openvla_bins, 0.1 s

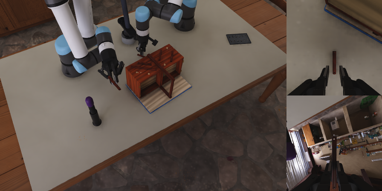R -134 -74 1054, 25 87 -42, 94 -33 -12, 10. L -2 -286 1457, 1 55 84, -44 75 -49, 26. Camera 1119, 0 -55 -83

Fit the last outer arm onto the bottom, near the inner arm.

141 118 135 146 125 131 1 128 131 132 128 128 128 80
